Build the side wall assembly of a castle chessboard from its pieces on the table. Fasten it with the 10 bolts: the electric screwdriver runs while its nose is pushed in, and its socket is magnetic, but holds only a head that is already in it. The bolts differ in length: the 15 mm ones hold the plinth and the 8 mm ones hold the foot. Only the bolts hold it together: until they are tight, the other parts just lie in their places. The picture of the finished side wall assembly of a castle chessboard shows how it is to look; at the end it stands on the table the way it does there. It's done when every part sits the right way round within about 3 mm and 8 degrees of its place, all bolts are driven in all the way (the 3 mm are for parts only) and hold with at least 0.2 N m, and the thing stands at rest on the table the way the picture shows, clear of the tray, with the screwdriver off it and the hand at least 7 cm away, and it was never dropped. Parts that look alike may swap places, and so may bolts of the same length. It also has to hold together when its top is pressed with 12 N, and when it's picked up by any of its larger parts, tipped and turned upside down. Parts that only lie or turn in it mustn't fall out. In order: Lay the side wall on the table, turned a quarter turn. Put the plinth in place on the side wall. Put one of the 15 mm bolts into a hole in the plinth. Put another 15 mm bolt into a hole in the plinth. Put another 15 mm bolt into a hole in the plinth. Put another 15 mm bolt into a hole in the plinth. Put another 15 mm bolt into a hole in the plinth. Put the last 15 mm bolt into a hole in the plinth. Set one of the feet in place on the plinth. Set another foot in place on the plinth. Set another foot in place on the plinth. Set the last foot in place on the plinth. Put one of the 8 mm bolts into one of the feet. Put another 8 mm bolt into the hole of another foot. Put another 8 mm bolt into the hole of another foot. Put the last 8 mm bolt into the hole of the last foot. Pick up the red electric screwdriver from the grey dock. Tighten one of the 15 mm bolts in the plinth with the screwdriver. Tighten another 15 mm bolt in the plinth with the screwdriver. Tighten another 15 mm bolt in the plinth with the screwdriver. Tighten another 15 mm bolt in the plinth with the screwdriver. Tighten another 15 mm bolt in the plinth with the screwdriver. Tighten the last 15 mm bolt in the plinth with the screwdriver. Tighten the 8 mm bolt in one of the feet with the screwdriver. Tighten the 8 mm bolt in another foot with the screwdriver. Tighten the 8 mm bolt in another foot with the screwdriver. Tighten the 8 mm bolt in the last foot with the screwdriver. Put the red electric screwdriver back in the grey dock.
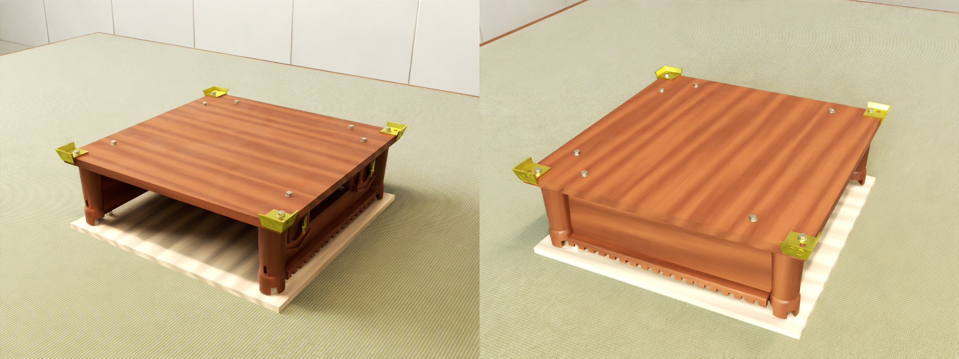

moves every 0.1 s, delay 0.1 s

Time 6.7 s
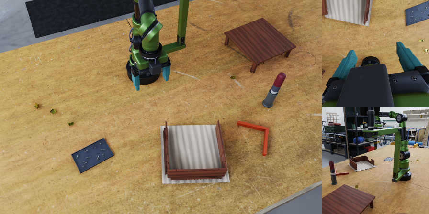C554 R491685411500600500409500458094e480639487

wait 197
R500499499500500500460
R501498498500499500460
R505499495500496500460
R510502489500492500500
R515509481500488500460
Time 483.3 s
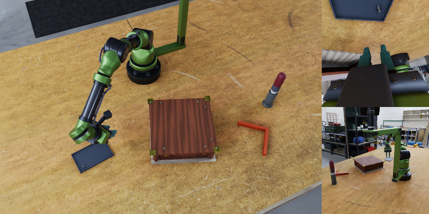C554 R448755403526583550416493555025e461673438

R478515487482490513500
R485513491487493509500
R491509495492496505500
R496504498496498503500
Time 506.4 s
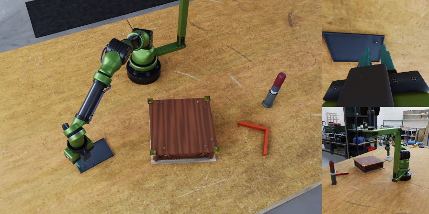C554 R423760372488599500436492423025e462675436

R499503500
hold
hold
hold
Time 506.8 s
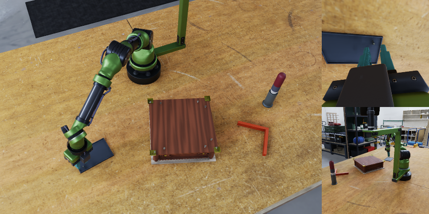C554 R422762372486599500438491422025e462676436

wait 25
R500500500500500500487
R500501501
R499503501
R498505502500501500500
R498506503
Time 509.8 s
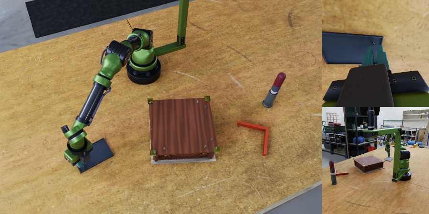C554 R421763372486599500438491422012e462676436

R499507503500501500500
R500506502
R500505501
R500504500
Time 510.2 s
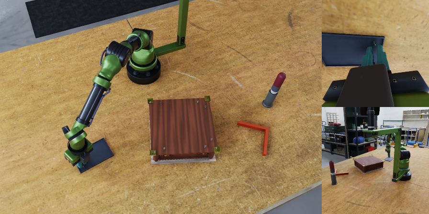C554 R421766373486599500437491423012e462676436

R500504500
R500504499
R500504500
R500503500
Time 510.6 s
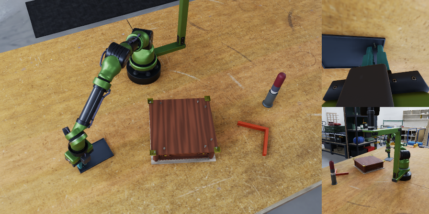C554 R421768373486599500437491423012e462677435

R500503500
R500502500
R500501500500500500488
hold
hold
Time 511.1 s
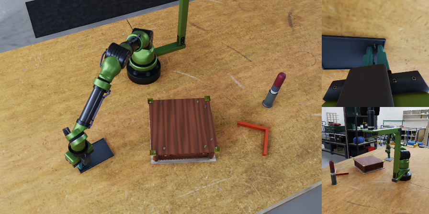C554 R421768373486599500437491423012e462677435

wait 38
R500500500
R500498500
R500494500
R501487501
